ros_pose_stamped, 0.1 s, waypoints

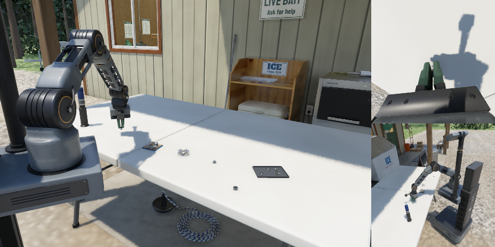R 320 493 48, 1 21 -98, 100 -6 -1, 7. Base. Camera 154 -773 475, 37 87 -32, 92 -39 0
pose: {position: {x: 0.3205, y: 0.4930, z: 0.0479}, orientation: {x: -0.724, y: -0.682, z: -0.076, w: 0.076}}
gripper: {position: 0.0067}
base: {forward: 0.0000, left: 0.0000, turn_left: 0.000}

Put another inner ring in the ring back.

pose: {position: {x: 0.3773, y: 0.4475, z: 0.0579}, orientation: {x: -0.635, y: -0.765, z: -0.066, w: 0.085}}
gripper: {position: 0.0041}
base: {forward: 0.0000, left: 0.0000, turn_left: 0.001}
